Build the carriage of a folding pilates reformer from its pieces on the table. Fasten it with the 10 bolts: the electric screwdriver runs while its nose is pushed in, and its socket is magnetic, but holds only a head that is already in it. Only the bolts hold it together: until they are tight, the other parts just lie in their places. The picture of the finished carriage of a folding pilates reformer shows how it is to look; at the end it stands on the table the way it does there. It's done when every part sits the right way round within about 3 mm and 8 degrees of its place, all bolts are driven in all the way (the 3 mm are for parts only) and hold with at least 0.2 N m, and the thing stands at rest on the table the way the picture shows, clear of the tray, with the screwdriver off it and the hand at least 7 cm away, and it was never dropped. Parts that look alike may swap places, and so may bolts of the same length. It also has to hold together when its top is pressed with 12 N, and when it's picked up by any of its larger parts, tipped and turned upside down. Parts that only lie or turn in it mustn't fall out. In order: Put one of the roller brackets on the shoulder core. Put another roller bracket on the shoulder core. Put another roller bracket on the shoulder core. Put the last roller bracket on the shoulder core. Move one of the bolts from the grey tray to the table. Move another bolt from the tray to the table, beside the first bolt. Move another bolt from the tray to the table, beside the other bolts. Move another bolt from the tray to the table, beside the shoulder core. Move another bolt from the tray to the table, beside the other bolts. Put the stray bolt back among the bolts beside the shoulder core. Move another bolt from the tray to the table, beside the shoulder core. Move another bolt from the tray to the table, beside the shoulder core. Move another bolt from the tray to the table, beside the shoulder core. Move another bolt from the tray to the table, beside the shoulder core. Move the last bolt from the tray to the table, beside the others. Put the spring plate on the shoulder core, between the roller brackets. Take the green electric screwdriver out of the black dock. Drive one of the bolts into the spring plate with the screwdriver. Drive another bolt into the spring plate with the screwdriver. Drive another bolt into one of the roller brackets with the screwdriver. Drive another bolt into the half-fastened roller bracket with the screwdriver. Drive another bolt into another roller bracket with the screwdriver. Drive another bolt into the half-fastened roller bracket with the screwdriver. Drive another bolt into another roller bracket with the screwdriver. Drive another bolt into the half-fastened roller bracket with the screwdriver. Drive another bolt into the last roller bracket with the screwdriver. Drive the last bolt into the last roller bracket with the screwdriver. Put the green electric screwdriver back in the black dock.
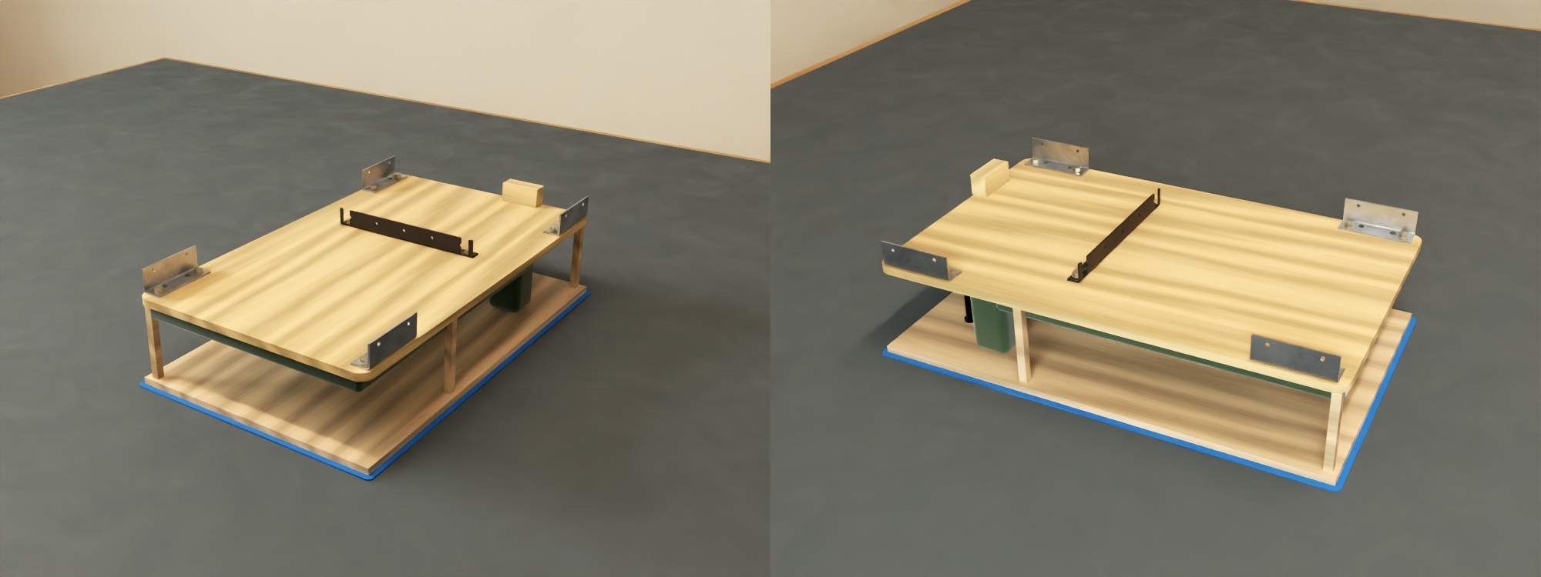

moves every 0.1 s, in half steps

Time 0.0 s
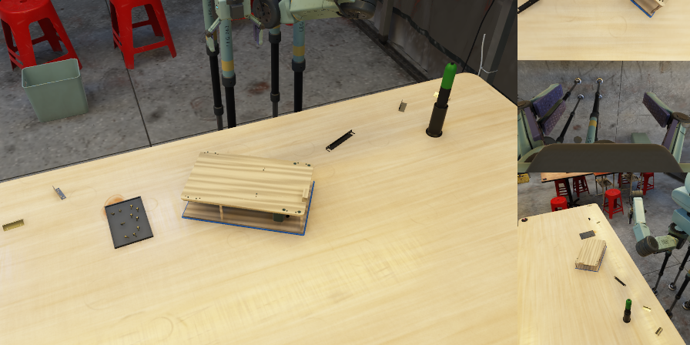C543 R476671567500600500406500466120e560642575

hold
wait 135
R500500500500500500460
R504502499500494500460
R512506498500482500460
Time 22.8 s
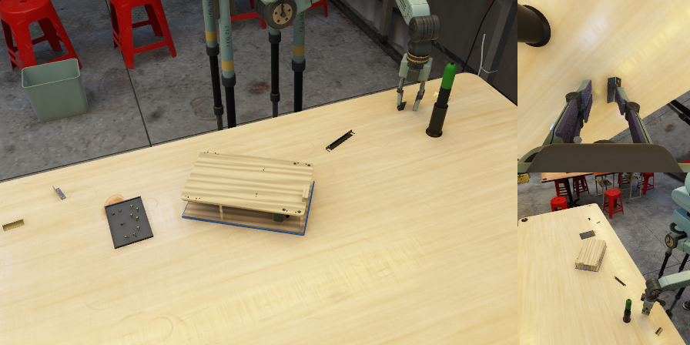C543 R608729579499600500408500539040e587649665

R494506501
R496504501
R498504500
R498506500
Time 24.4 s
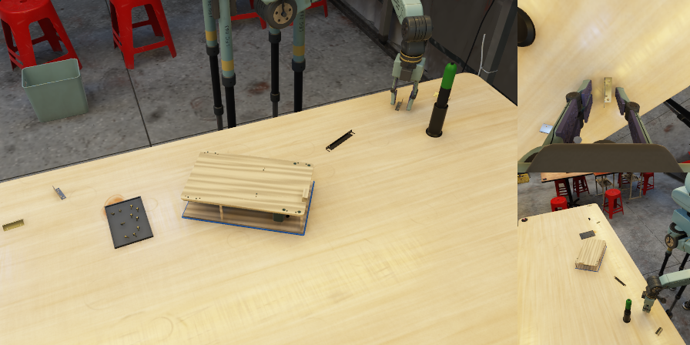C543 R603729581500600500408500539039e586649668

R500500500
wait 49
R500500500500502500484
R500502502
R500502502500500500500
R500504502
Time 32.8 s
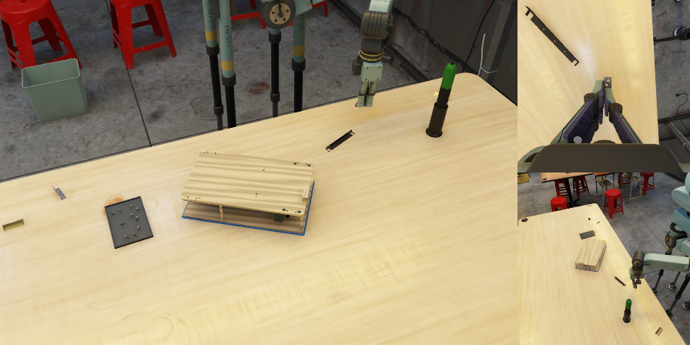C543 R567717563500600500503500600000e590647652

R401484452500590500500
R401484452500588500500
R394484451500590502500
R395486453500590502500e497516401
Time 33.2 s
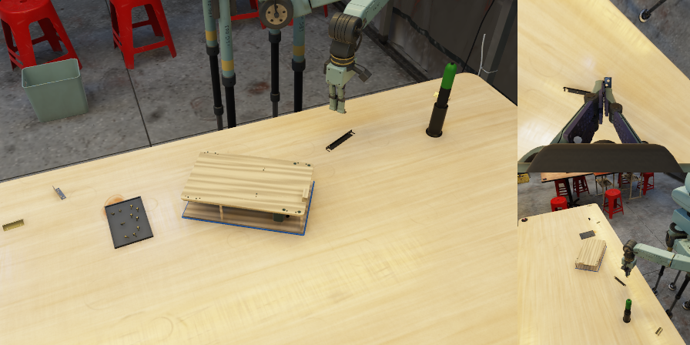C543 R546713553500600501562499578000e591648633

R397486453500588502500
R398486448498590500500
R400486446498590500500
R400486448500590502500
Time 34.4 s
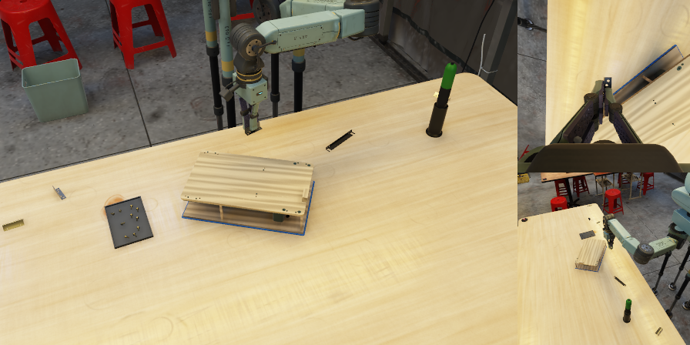C543 R484705521501600501551500414000e562654571

R405488451498588502500
R407490453498586502500
R418498459498576500500
R436502468498560500500
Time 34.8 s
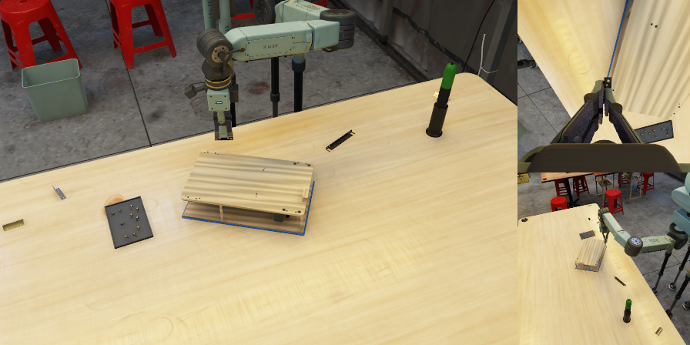C543 R466703512500600501495501400000e544656559

R456506479498542500500
R476504488498526500500
R491502495
hold
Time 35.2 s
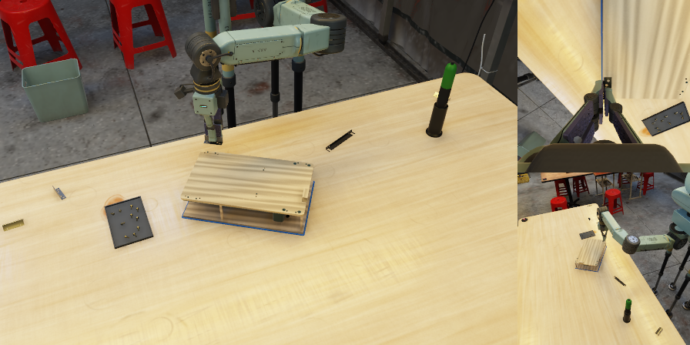C543 R461704510500600500479500402000e538657556

hold
hold
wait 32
R498504500
R496510499
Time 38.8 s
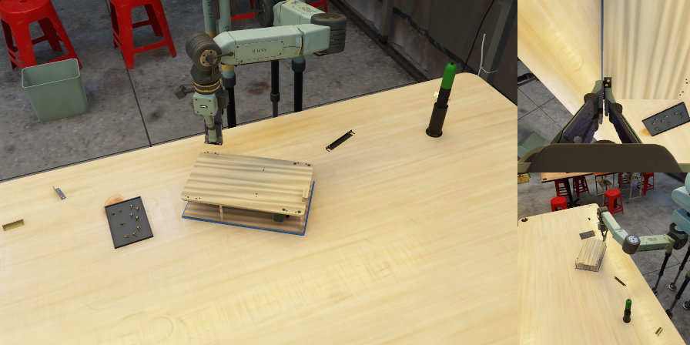C543 R461704510500600500479500402000e538657556

R494516499
R492518501
R492522503
R492524503
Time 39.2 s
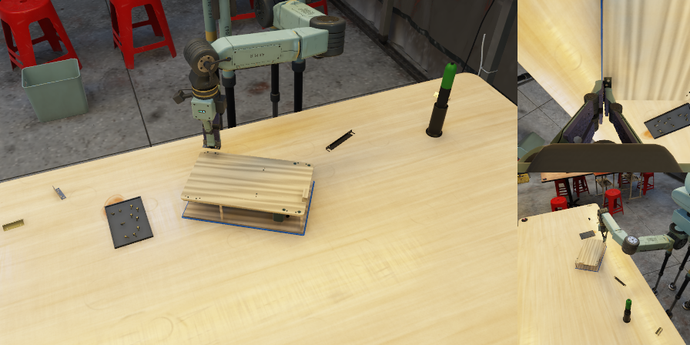C543 R460708511500600500479500402000e537659555

R496524501
R500520500
R502516500
R500514500
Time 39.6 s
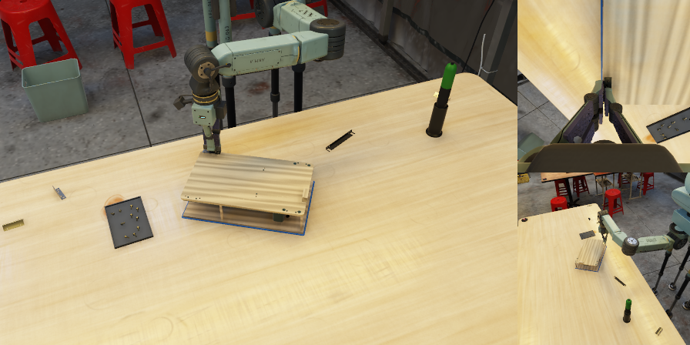C543 R460712511500600500479500402000e537661555

R498512500
R498508502
R500508502
hold
R500508500
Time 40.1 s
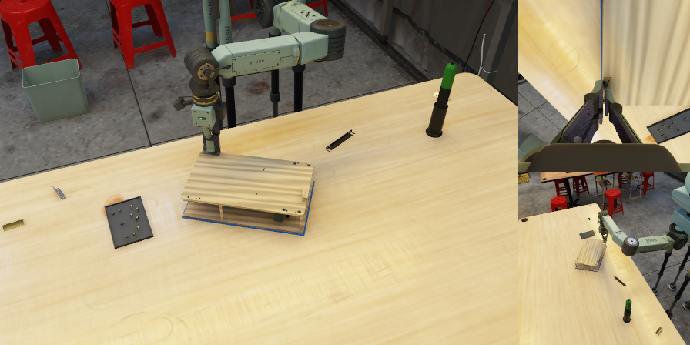C543 R459713511500600499479499402000e538661555

hold
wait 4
R500508500500502500514
R500508500500502500508
hold
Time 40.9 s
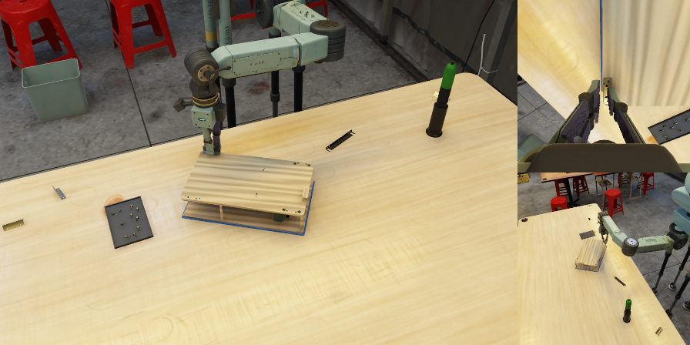C543 R459714511500600500479500402012e538662555

hold
R500500500502500500516
R500496500
R500492498
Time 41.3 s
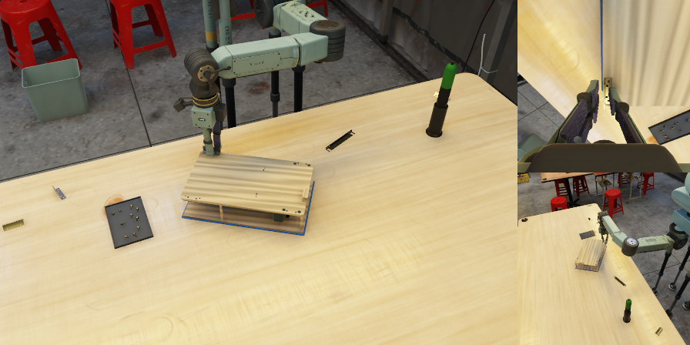C543 R459714511500600500479500402016e537662555

R498480500
R498470500
R498464500e498490500
R502466498
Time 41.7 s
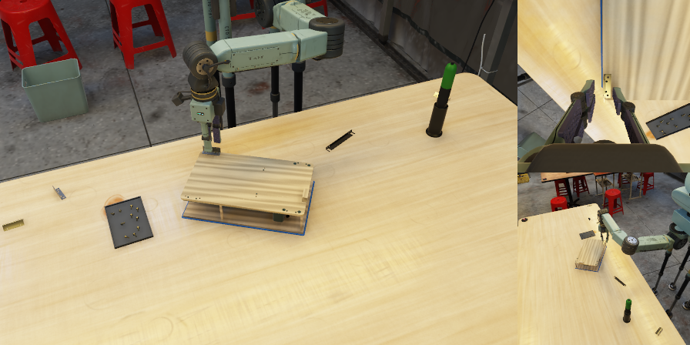C543 R459708511500600500478500402029e537660555

R502470498
R502478500
R500488502
hold
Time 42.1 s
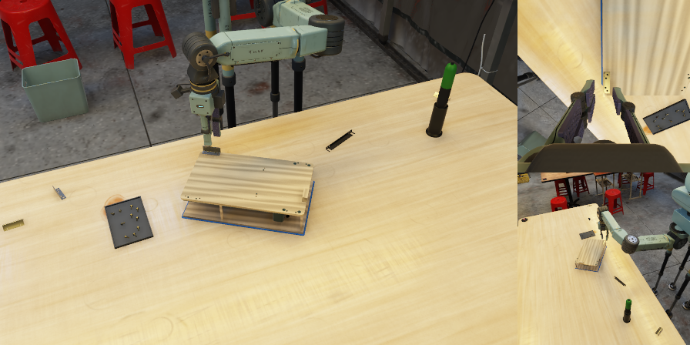C543 R459704511500600500479500402029e536658555

R500500500
hold
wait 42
R504500501500498500531
R513500506
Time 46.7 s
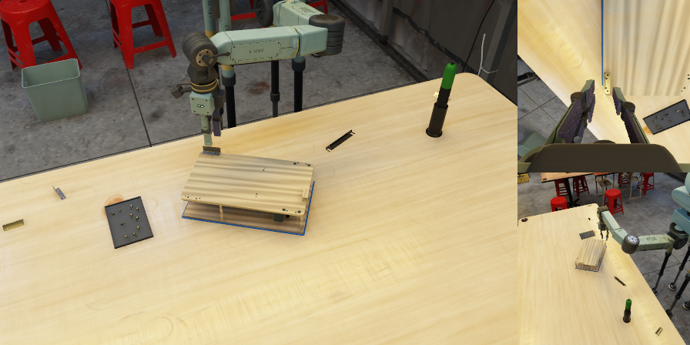C543 R460704511500600500479500402032e536658555

R528500511500496500500
R546500523500492500500
R567500533502488500500
R587500544502486498500
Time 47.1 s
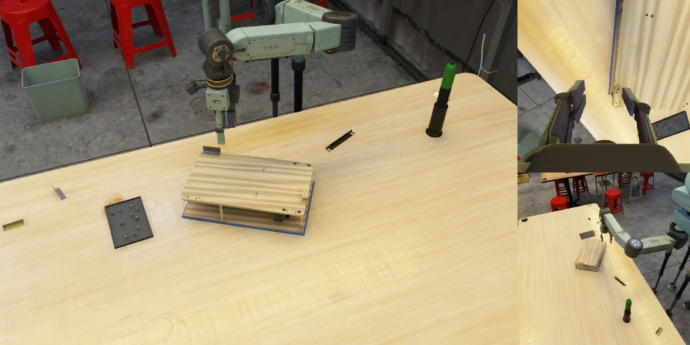C543 R470704516500600500485500401060e546658559

R597500548502484498500
R604498549502482498500e587476570
R604500549504482497500e582470575
R606504549504484497500
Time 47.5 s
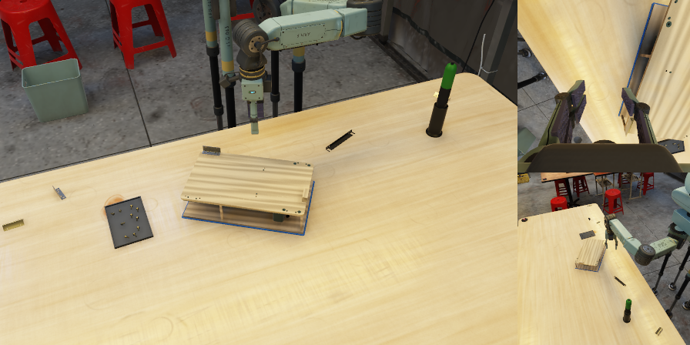C543 R489704525502600501496501400060e564654573

R606508549504484497500
R604514553504482497500
R603516556504482497500
R602518554504482497500
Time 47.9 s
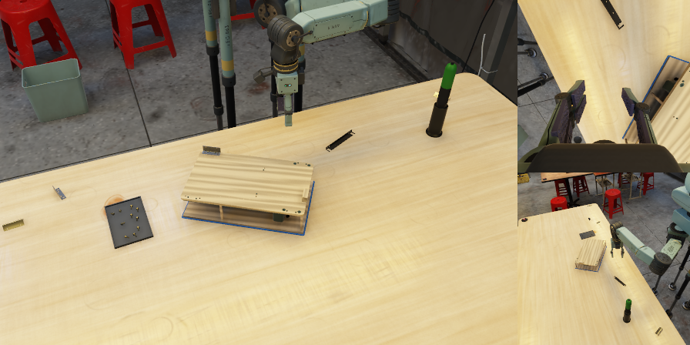C543 R513707537503600503510502401060e579656591

R599518548504484497500
R603516547503484495500
R603514547501484496500
R603514547502482498500e532498602
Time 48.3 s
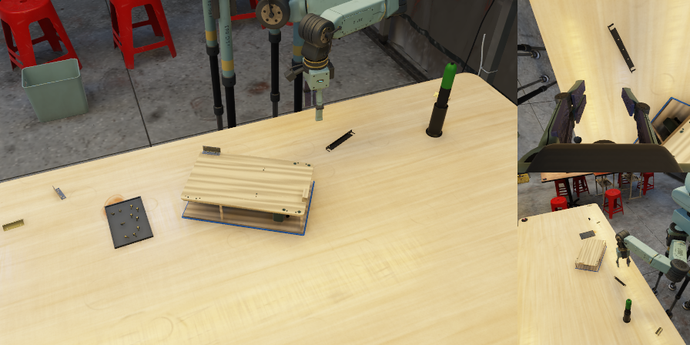C543 R531710546504600504520503402060e589658610

R604514551504482497500e520478608
R600512552503482495500
R598510550501484496500
R601510548501484496500
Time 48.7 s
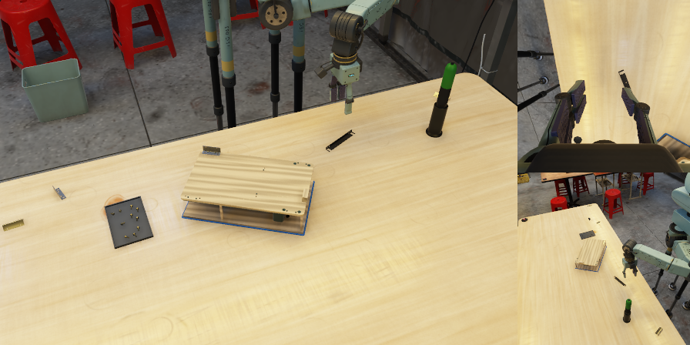C543 R555712558505600506533504406060e593657632

R604512549502482498500
R604512549501482496500
R600510550501484496500
R600510550501484496500
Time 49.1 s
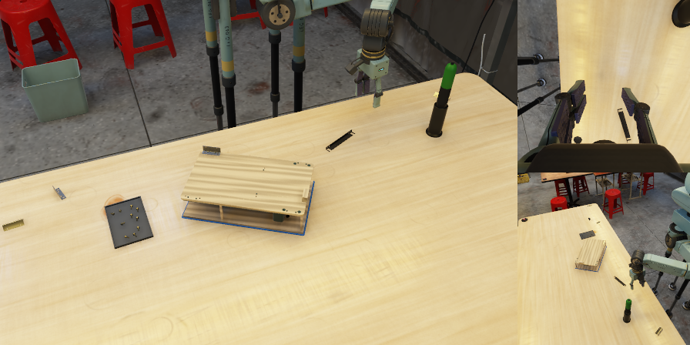C543 R576715568507600507545504411060e593659650

R600510550501482496500
R597512548501484496500
R599514546501484496500
R606514541501482496500
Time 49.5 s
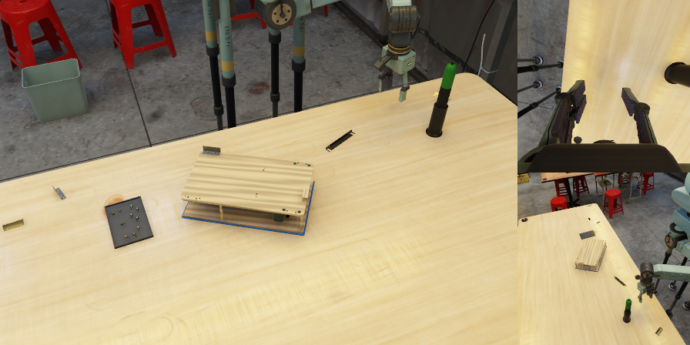C543 R597717578508599509555503417060e591661662

R607512533501482496500
R607512533501484496500
R605512535501484494500
R605512535499484494500
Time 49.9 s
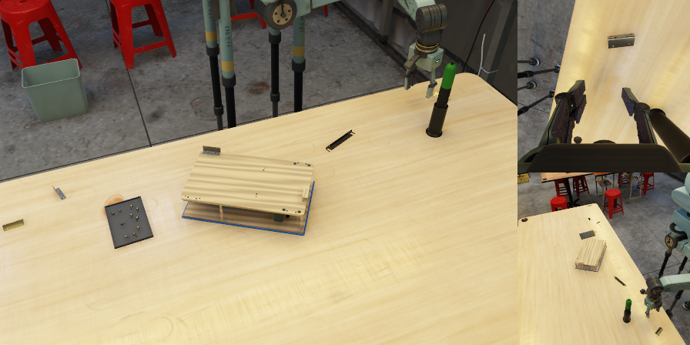C543 R619720585509599511565502424060e590663666

R603512531499484494500
R584514526499486496500
R567516523501488496500
R541516515501492496500
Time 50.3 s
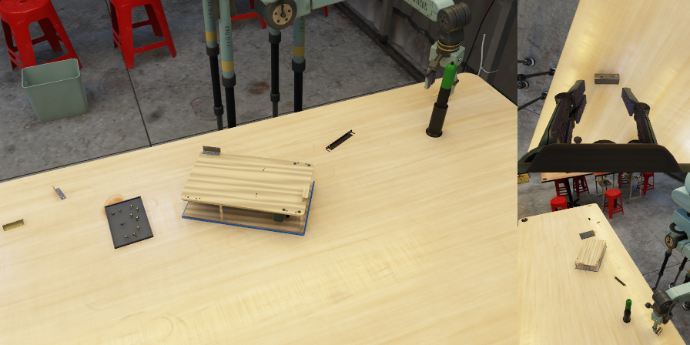C543 R636723591510599511572501431060e590664665

R523512506
R510506500500498498500
hold
hold
hold
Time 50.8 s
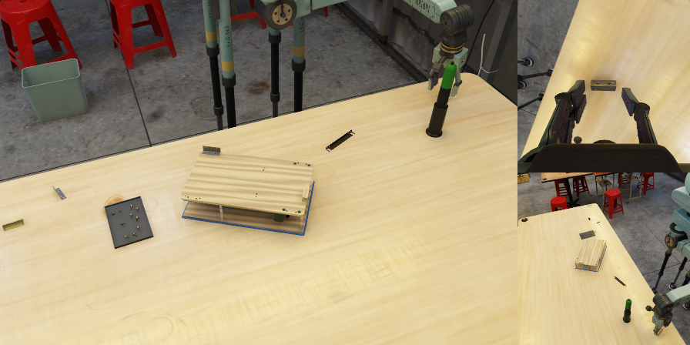C543 R638724591510599512573500432060e591665665

hold
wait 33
R498504500
R498508500500502500500
R498512498
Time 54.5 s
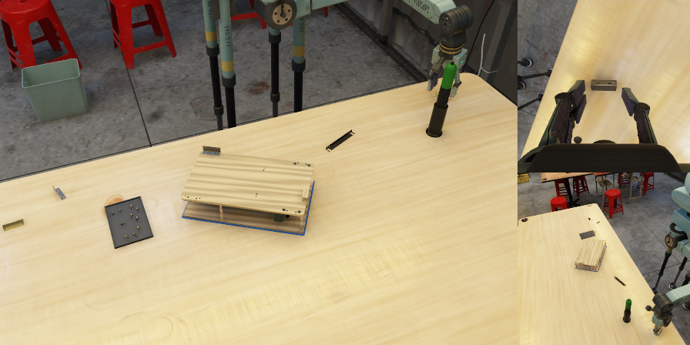C543 R637725591511599511573500431060e591665665

R498512498500502500500
R498512498500502500500
R498510498500502500500
R498510498
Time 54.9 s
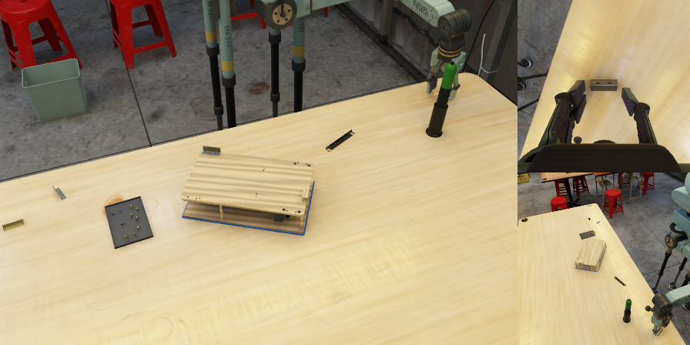C543 R637728591511599511572500430060e591666665

R500508498
R500508500
R500508500
R498508500
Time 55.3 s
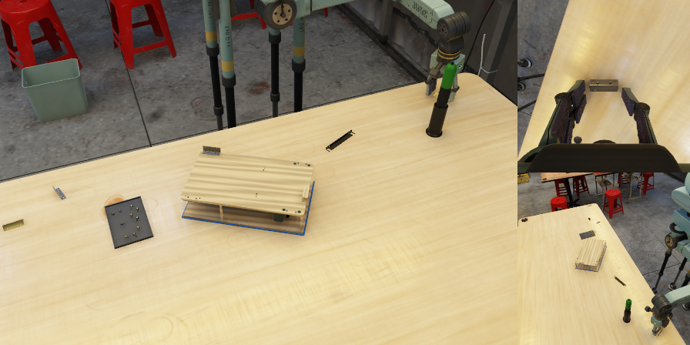C543 R637729591511599511572500430060e591667665

R500508500
R500508500
R500508500
R500506500
